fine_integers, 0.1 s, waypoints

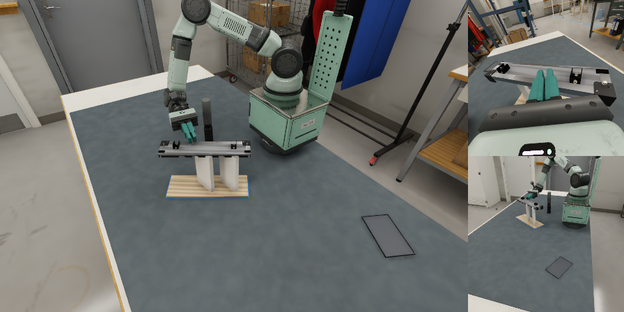R 436 4 964, 17 97 -19, 99 -17 -2, 6. Camera 703 676 1482, -42 -64 -65, -84 55 0
43555,405,96449,-14955,-12410,-12115,617

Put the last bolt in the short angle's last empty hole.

43554,405,96451,-15051,-12423,-12092,2017
